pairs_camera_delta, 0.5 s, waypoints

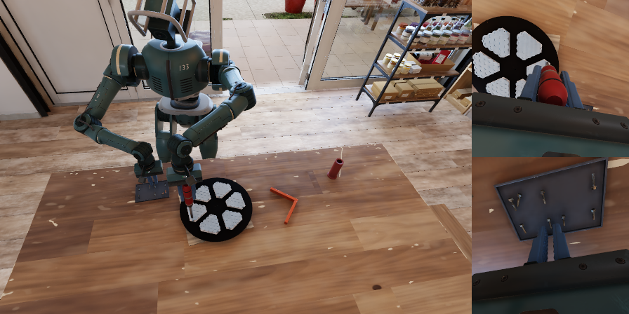R -374 113 1147, -4 65 76, -97 15 -18, 10. L -168 138 885, 2 82 56, -98 14 -17, 30. Base. Camera 983, 4 -66 -75

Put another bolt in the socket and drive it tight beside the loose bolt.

R: position x=+0 y=+0 z=+0 rotation rx=-0.1 ry=+0.0 rz=+0.0 | L: position x=+0 y=+1 z=+5 grip=-30 | base forward=+0 left=+0 turn_left=+0.0
